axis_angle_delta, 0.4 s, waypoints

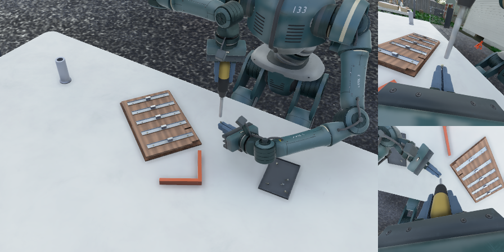R 414 -47 1016, -1 0 -100, 50 -86 0, 33. L 427 -28 829, -40 -88 -27, -91 41 1, 2. Base. Camera 1266 364 1692, -62 -39 -68, -54 84 1

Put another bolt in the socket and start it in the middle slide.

right position: 0.0 0.0 0.1; gripper: 0.0
left position: -0.3 -0.7 0.0; rotation: -0.87 -0.32 0.37 0.4; gripper: 0.0
base: 0.0 0.0 0.0
